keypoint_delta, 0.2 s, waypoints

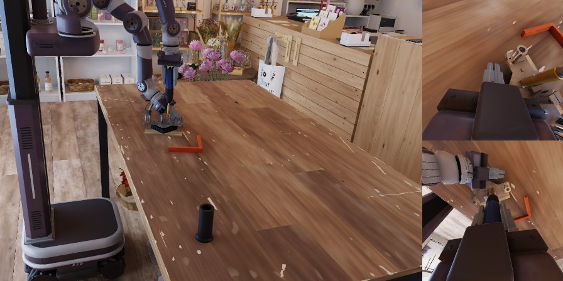R -139 456 1610, 0 100 3, 99 0 -15, 34. L -95 642 1653, 73 57 -37, -45 0 -89, 3. Base. Camera 1426, 3 40 91, 100 -7 0

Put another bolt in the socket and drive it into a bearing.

R500492500510501498490501501 L500502500497500496501500504 B500500500
